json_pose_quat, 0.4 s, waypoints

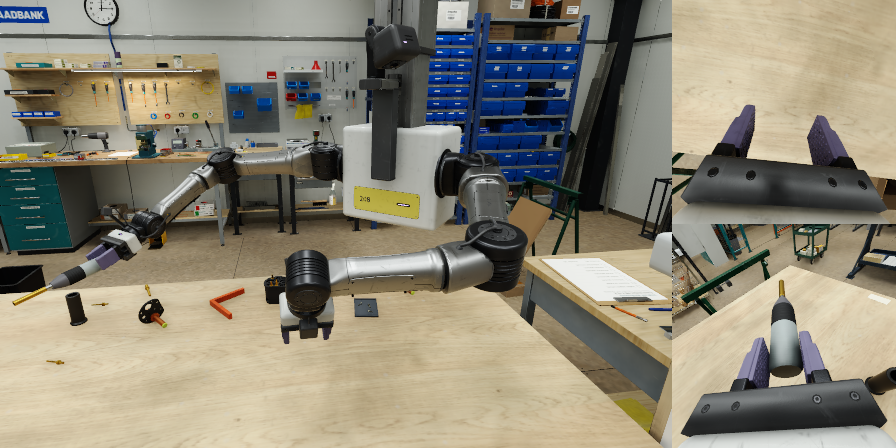R 614 -603 262, 95 5 -32, 5 -100 0, 37. L 550 68 250, -35 -33 -88, -69 73 0, 66. Base. Camera 1063 489 689, -79 -53 -32, -56 83 -1
{"right": {"position": [0.614, -0.603, 0.262], "rotation": [0.015, -0.813, -0.021, -0.582], "gripper": 0.037}, "left": {"position": [0.550, 0.068, 0.250], "rotation": [0.229, 0.359, -0.900, 0.091], "gripper": 0.066}, "base": [0.000, 0.000, 0.000]}

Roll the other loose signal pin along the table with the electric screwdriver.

{"right": {"position": [0.613, -0.588, 0.267], "rotation": [0.004, -0.824, -0.004, -0.566], "gripper": 0.000}, "left": {"position": [0.549, 0.065, 0.252], "rotation": [0.247, 0.375, -0.887, 0.106]}}
